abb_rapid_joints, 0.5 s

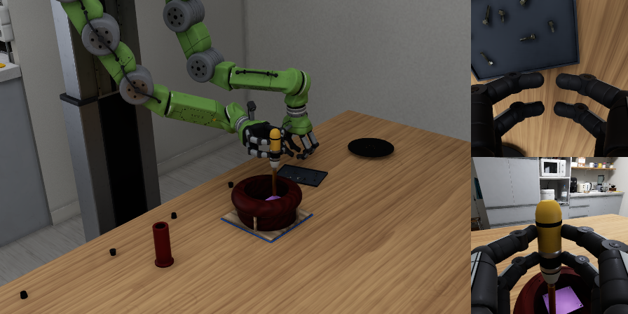R joints -55 24 -9 56 -69 -91 -133, 558 64 202, 94 -35 2, -35 -94 1, 21, tips 19 -19 145, 18 19 145, -18 19 145, -18 -18 145. L joints 17 -1 12 81 32 -111 22, 433 327 38, 0 8 -100, -100 -6 0, 11, tips 18 14 130, 18 -14 131, -18 -13 131, -18 13 130. Torso joints 814. Base. Camera 1526 -1045 883, -64 64 -43, 72 69 -4
T_ROB_R: MoveAbsJ [-55.0,24.1,-9.1,55.6,-68.8,-90.9,-133.4], vmax, fine, tool0;
T_ROB_R: g_MoveTo 21.4;
T_ROB_R: Set_thumb [18.6,-18.6,145.3];
T_ROB_R: Set_index [18.4,18.7,144.9];
T_ROB_R: Set_middle [-18.4,19.3,145.0];
T_ROB_R: Set_ring [-18.4,-18.4,145.1];
T_ROB_L: MoveAbsJ [17.0,-1.3,12.0,81.4,31.5,-111.1,22.4], vmax, fine, tool0;
T_ROB_L: g_MoveTo 11.3;
T_ROB_L: Set_thumb [18.4,13.6,130.0];
T_ROB_L: Set_index [18.4,-13.7,130.6];
T_ROB_L: Set_middle [-18.4,-13.2,130.5];
T_ROB_L: Set_ring [-18.4,13.1,130.5];
Set_torso [814.3];
Set_base [0.0,0.0,0.0];

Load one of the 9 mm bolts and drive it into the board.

T_ROB_R: MoveAbsJ [-55.0,23.9,-9.0,55.9,-68.5,-90.9,-133.4], vmax, fine, tool0;
T_ROB_R: g_MoveTo 6.9;
T_ROB_R: Set_thumb [18.3,9.5,131.1];
T_ROB_R: Set_index [17.4,-20.3,121.9];
T_ROB_R: Set_middle [-19.4,-21.7,120.0];
T_ROB_R: Set_ring [-19.4,19.6,124.1];
T_ROB_L: MoveAbsJ [17.0,-1.3,12.1,81.5,31.6,-111.1,22.5], vmax, fine, tool0;
T_ROB_L: Set_thumb [18.4,13.2,130.1];
T_ROB_L: Set_index [18.4,-13.3,130.6];
T_ROB_L: Set_middle [-18.4,-13.3,130.5];
T_ROB_L: Set_ring [-18.4,13.2,130.4];
Set_base [-0.1,-0.1,0.0];
